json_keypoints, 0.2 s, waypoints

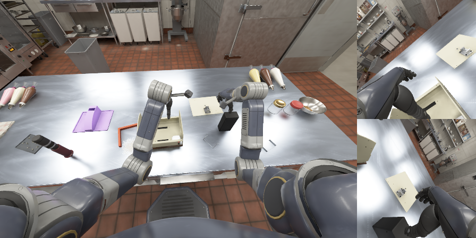R 543 -298 181, 9 -24 -97, 94 34 0, 77, tips 15 1 124, 21 93 126, 4 93 125, -12 93 121, -27 95 107. L 531 15 199, 0 0 -100, -100 0 0, 96, tips 15 12 123, 21 -106 124, 4 -106 125, -13 -107 122, -28 -104 102. Base. Camera 107 -7 672, 59 -4 -80, -7 -100 0
{"right": {"points": [531.9, -269.5, 297.4, 496.9, -314.5, 181.2, 588.3, -282.0, 181.6], "thumb": [15.4, 0.7, 124.2], "index": [21.1, 92.8, 125.7], "middle": [3.8, 92.7, 125.3], "ring": [-12.3, 93.3, 121.3], "little": [-27.5, 94.5, 107.2]}, "left": {"points": [530.9, 15.5, 318.6, 472.7, 15.5, 198.7, 588.7, 14.9, 198.6], "thumb": [15.0, 12.0, 123.1], "index": [21.1, -105.7, 124.2], "middle": [4.0, -106.2, 125.3], "ring": [-12.6, -106.9, 121.5], "little": [-28.2, -104.4, 102.2]}, "base": [0.0, 0.0, 0.000]}

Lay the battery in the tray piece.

{"right": {"points": [498.7, -264.1, 291.1, 483.7, -335.8, 182.3, 571.5, -277.3, 182.9], "thumb": [15.4, -4.3, 124.2], "index": [21.1, 97.8, 125.7], "middle": [3.8, 97.7, 125.2], "ring": [-12.3, 98.3, 121.3], "little": [-27.5, 98.5, 105.2]}, "left": {"points": [530.8, 15.5, 318.6, 472.7, 15.4, 198.7, 588.7, 14.9, 198.5]}, "base": [0.0, 0.1, 0.000]}
